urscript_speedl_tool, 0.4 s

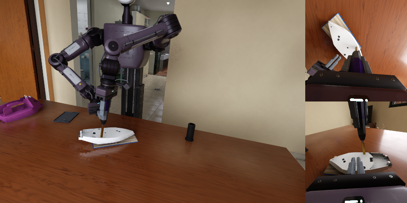R -224 399 817, 51 32 -80, -84 -1 -53, 5. L -193 313 720, -13 99 1, -27 -3 -96, 29. Base. Camera 493, 3 32 95, 100 -8 0

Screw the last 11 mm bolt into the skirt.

speedl(in_tool([0.000, 0.001, -0.001, 0.00, 0.00, 0.00]), a=5) # right
rq_move(238) # right
speedl(in_tool([-0.002, -0.001, 0.013, 0.00, 0.00, 0.00]), a=5) # left
rq_move(255) # left
set_base([0.000, 0.000, 0.000])
